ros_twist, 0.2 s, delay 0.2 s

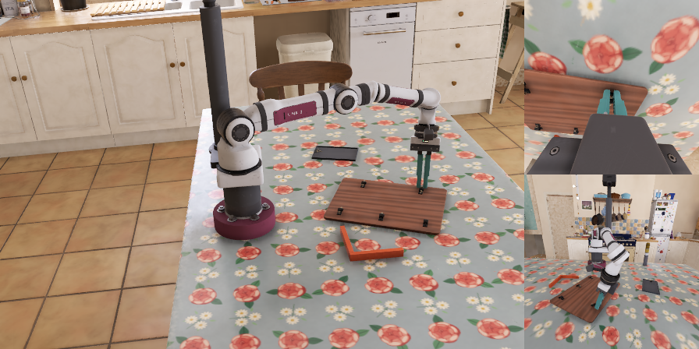R 525 100 25, -10 -30 -95, 95 -33 0, 6. Camera 45 -1306 819, 1 89 -46, 100 -4 -7

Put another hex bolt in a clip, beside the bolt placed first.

twist: {linear: {x: 0.000, y: 0.001, z: -0.003}, angular: {x: 0.00, y: 0.00, z: 0.00}}
gripper: {position: 0.000}
